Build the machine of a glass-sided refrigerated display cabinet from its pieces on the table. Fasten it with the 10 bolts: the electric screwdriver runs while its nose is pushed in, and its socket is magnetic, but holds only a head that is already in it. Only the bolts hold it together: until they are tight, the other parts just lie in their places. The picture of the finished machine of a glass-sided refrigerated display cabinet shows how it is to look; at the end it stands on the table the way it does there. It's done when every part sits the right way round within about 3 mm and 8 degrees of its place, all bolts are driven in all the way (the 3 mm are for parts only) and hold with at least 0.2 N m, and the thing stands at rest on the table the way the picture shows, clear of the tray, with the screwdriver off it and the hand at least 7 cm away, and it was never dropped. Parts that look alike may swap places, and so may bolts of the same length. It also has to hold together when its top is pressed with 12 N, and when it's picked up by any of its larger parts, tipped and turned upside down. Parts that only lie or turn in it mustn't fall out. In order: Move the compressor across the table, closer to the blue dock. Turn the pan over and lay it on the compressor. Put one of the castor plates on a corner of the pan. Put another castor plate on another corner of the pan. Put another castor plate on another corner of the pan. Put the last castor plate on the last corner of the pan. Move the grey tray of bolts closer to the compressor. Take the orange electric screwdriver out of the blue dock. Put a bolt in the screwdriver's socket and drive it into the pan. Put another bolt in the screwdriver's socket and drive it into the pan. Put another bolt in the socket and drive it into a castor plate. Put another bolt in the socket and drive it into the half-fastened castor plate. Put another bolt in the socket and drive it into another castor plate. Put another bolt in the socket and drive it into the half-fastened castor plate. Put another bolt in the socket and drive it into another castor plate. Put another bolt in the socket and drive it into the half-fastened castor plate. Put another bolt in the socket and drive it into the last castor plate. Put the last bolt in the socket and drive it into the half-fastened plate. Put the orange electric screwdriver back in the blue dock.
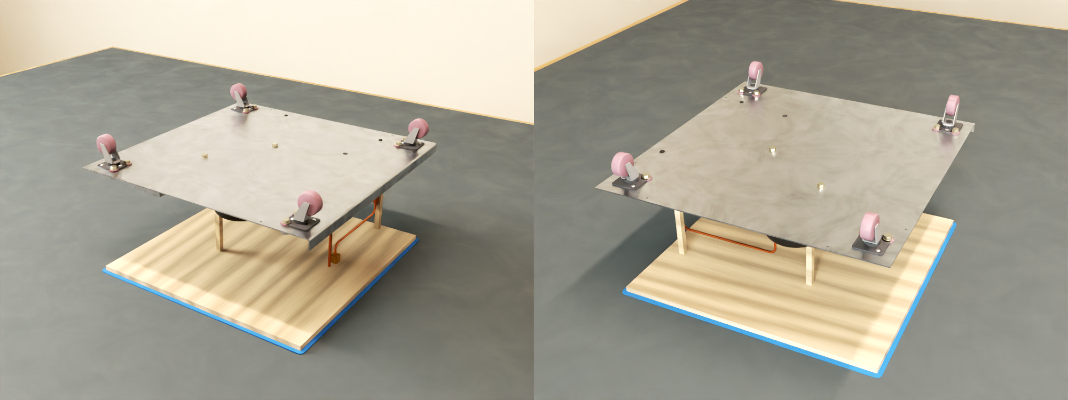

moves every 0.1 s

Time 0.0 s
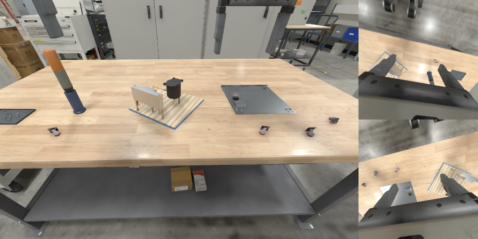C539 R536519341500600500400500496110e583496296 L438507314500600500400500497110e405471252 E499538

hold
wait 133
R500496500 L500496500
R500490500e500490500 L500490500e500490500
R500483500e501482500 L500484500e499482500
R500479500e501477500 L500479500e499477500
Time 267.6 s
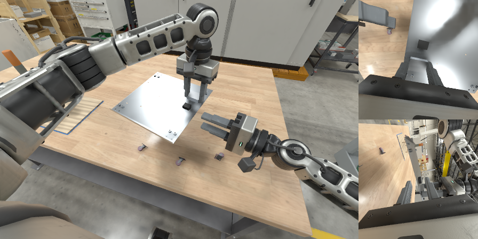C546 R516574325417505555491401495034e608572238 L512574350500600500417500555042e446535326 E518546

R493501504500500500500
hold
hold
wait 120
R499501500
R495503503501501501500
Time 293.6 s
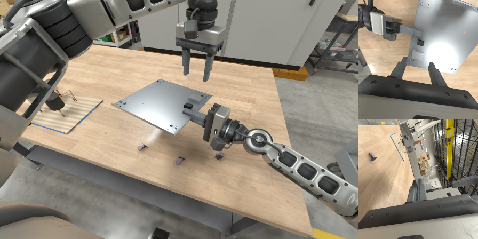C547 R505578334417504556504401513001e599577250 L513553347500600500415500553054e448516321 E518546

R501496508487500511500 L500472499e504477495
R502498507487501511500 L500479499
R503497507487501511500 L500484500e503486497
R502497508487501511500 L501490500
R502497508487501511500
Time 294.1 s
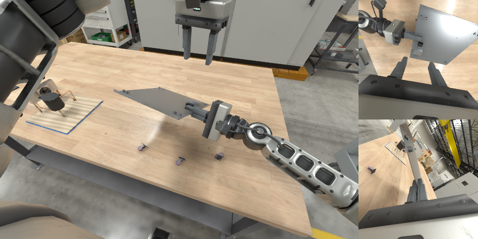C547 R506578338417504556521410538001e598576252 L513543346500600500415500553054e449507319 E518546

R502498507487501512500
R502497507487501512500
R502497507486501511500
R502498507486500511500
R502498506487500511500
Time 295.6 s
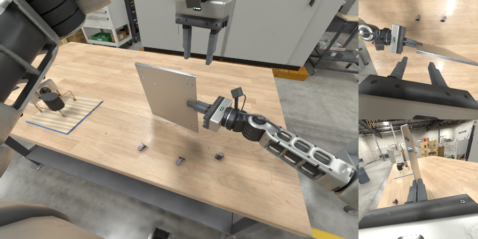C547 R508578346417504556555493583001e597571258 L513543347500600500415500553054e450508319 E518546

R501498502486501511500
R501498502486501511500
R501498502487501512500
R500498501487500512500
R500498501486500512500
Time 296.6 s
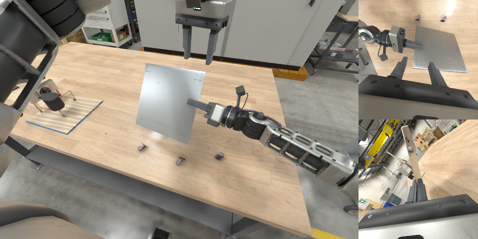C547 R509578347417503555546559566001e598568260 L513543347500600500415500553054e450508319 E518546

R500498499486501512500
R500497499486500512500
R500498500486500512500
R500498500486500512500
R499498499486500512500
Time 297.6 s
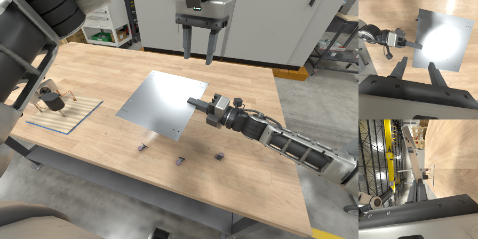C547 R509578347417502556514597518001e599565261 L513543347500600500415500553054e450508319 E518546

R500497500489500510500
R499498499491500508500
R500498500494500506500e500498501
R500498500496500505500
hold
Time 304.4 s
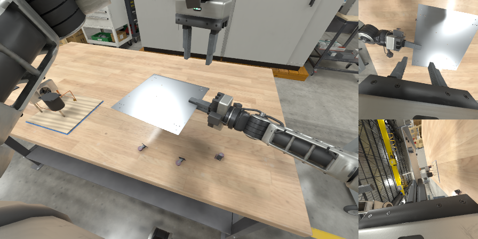C546 R510576350417502556501600499001e599562264 L512541350500600500416500555054e448506323 E518546

R516490489501497502500
R522487485501496502500
R527484482500495502500
R530484481500494502500
R531483481500494502500
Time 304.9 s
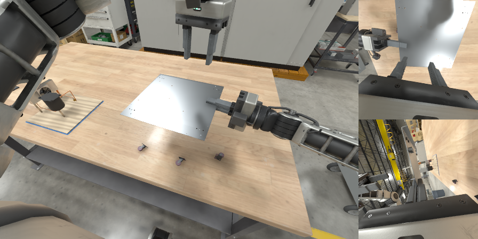C546 R523569341412501548501600499001e609553257 L512541350500600500416500555054e448506323 E518546

R530484481500494502500
R530483481501494502500
R531484481500495502500
R532483481500495502500
R531483481500495502500e513484481
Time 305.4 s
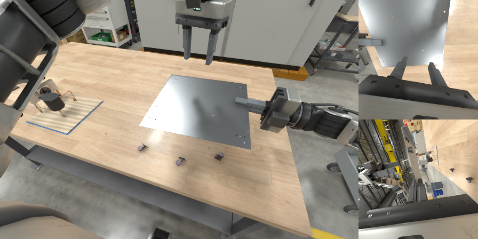C546 R538562331408501538501600500001e618544246 L512541350500600500416500555054e448506323 E518546

R531484481500495502500
R531484481500495502500
R532484481500494502500
R532484481500494502500
R533483482500495502500
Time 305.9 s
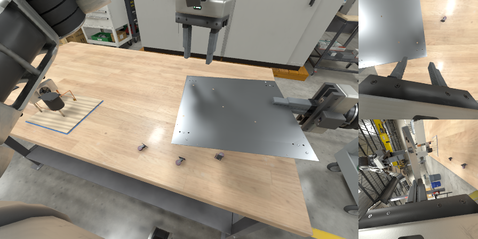C547 R558554316403501524502600500001e626538235 L513542347500600500415500553054e450507319 E518546

R532483481500495502500 L500500499500501500500
R532483481500495502500 L501501499500503500500
R532484481499495502500 L501503499499505500500
R532484481499495502500e503492489 L503506498499508499500
R532483482500495502500 L504508496499512499500
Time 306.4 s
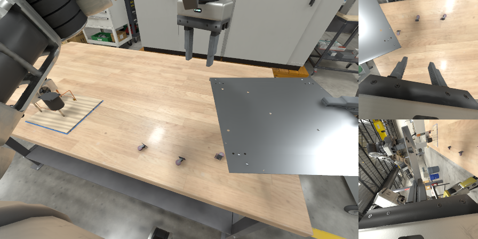C547 R576546305401502513502600500001e628534227 L514544346501600499421501562054e450508319 E518546

R533483482500496502500 L505510495499515499500
R533484481500496502500 L506511495499517499500
R533484481499495502500 L506512495499518499500
R532484482499495502500 L506513494499519499496e501505502
R528485483500496502500 L506513494498519498500
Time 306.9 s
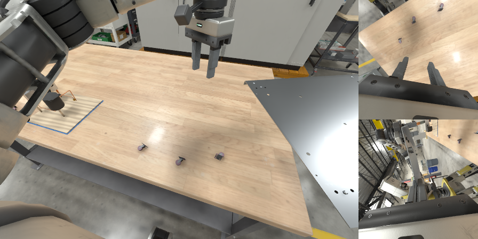C547 R593538294400502502502600500001e628531224 L517551343502600497447504584050e451512320 E518546

R524487485500496502500 L506513494498518498500
R519490489499497502500 L506513495499518499500
R513493493 L506513495499519499500
R507496497499500502500 L506512495499519499500
L506512494499518499500
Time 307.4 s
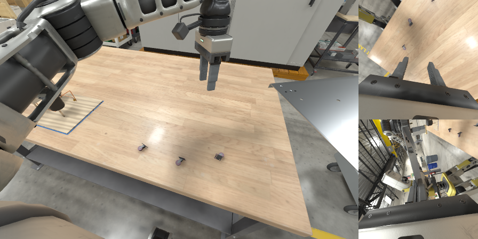C547 R601535290400502498502600501001e628531224 L521558340502600493480507598050e452517321 E518546

L506513494498518498500
R499498500499500503500 L506513494498519498496
L506513495499519499500e505505500
L506513495499518499500
L506513494499518499500
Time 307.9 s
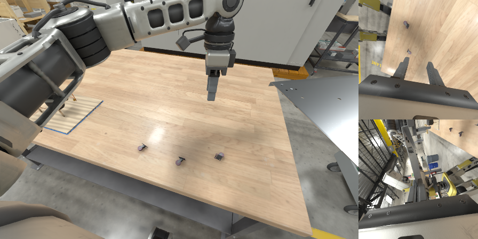C547 R601535290400501498501600500001e628531224 L524566337501599489515510598046e455521321 E518546

R500499500499500502500 L506512494499519499500
L506512495498519498500
L505513495498518498500
R499498500499500502500 L505513494499518499500
L506512494499519499495
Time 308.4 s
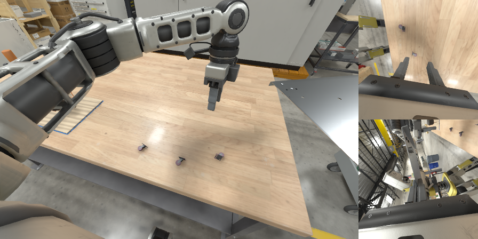C547 R601535290400500498500600500001e628531224 L528572334499599486549512586044e459526321 E518546

L506513495499519499500
L505513495499518499500e506504499
L505513495499518499500
L506513495499518498500
R500499500 L506513494498519498500
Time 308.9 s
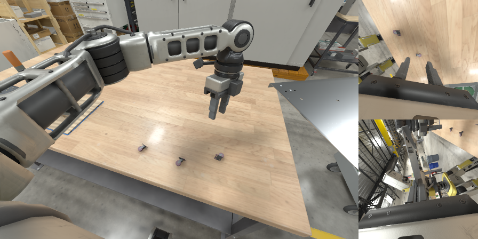C546 R599535292400500499500600500001e626530226 L530579334497599485577512562041e462529324 E518546

L505512494498519499500
L505512495499518499500
L506512495499518499496
L506513495499518498500
L505513495499519498500
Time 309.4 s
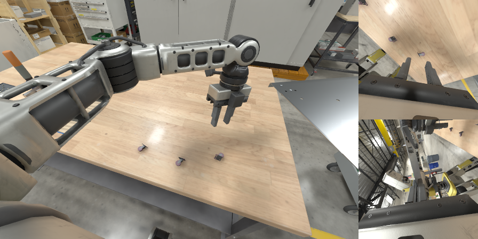C546 R599535292400500499500600500001e626530226 L533586331493598484594512531037e466533323 E518546

L505513495499519499500
L506513495499518499500
L506513496499518499500e509503497
L505513496499519499500
L506512495498519498500
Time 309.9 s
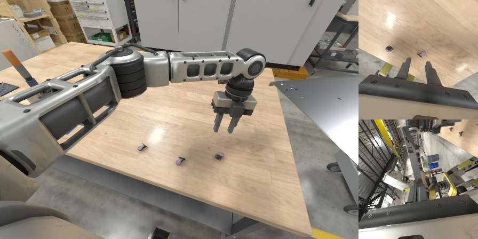C547 R601535290400500498500600500001e628531224 L537594326489598484599510496037e472537318 E518546

L506512495498518498500
L506512495499518499500
L506513496499519499500
L505513496499519498500
L505513495499518498500
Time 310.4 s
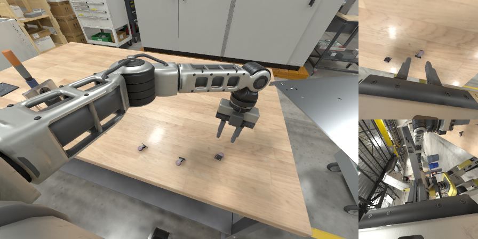C547 R601535290400500498500600500001e628531224 L540601324487598486592507461037e477540315 E518546

L506512495499518499500
L506512496499517499500
L504517497499514499500
L502521498499510499493e506507496
L501519499
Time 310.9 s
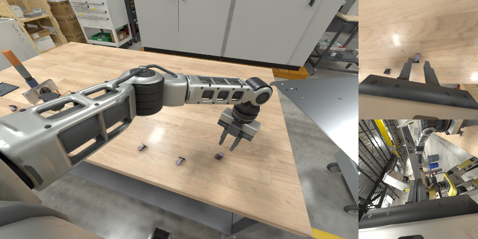C547 R601535290400500498500600500001e628531224 L543609322484598487579505439030e482544313 E518546

L501514499500502500500
L500508499
hold
hold
hold
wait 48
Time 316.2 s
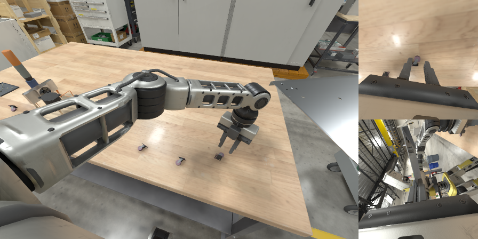C547 R601535290400500498500600500001e628531224 L543613322484598487578505438030e482546312 E518546

L499501499500499499500
L498503499500497499500
L497505498500496500500
L497506497500495500500
L496507497500495500500
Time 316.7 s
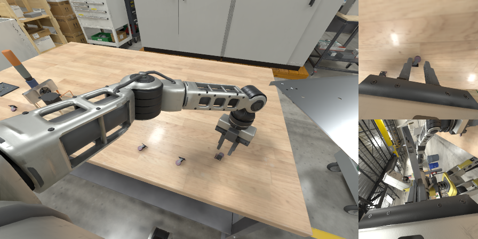C547 R601535290400500498500600500001e628531224 L542616321486598487582504443030e480547312 E518546

L496509497500496500500
L497510498500497500500
L498510498
L499509499
L499505499
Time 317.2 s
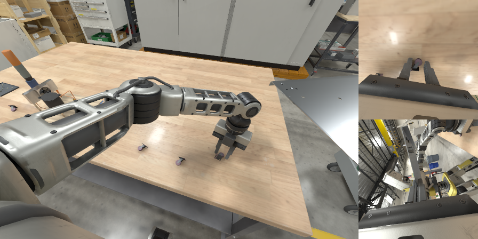C547 R601535290400500498500600500001e628531224 L540621320486598486584504446030e479550312 E518546

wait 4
L500500500
L500501500
L500503500
L500504500
L500503500
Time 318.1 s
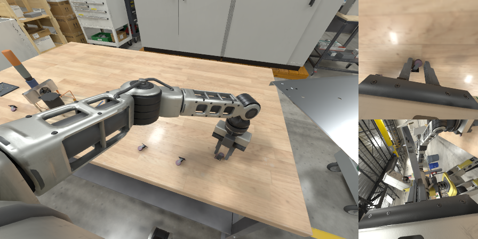C547 R601535290400500498500600500001e628531224 L540622320486598486584504446030e479551312 E518546

L500500500
R500499500
hold
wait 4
L500500500500500500494
hold
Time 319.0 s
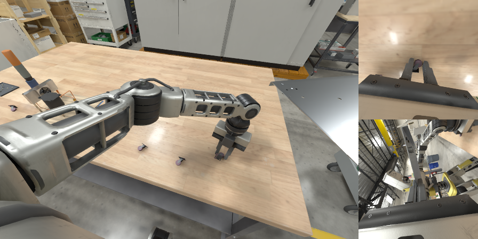C547 R601535290400500498500600500001e628531224 L540622320486598486584504446024e479551312 E518546

hold
L499499499500500500494
hold
L500500500500500500497
L500500500500500500490
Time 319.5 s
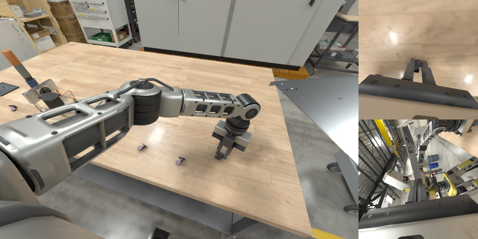C547 R601535290400500498500600500001e628531224 L540622320486598486584504446018e479551312 E518546

L500500500500500500491
L500500500500500500491
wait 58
L500499500
L500494500
L499487499
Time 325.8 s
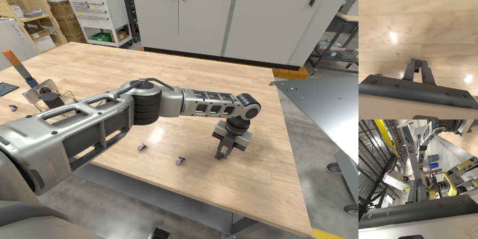C547 R601535290400500498500600500001e628531224 L540621319486598486584504446018e479550312 E518546

L498479496499499500500
L497474492496497501500
L496470486493494503500
L494469478489491504500
L492471474487489504500
